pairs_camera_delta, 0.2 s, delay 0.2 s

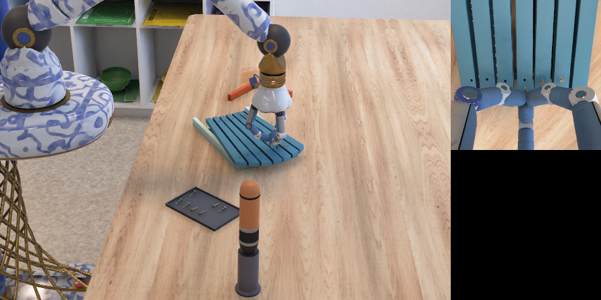R 106 -22 1782, 0 87 48, 100 4 -7, 0, tips 0 -8 132, 7 4 132, -7 4 133. Base. Camera 903, 0 -88 -48

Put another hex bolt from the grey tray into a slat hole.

position x=-1 y=+4 z=+1 rotation rx=-0.1 ry=+0.0 rz=-0.1 thumb thumb_x=+0 thumb_y=+5 thumb_z=-4 index index_x=-6 index_y=-4 index_z=-5 middle middle_x=+7 middle_y=-4 middle_z=-5 | base forward=+0 left=+0 turn_left=+0.0
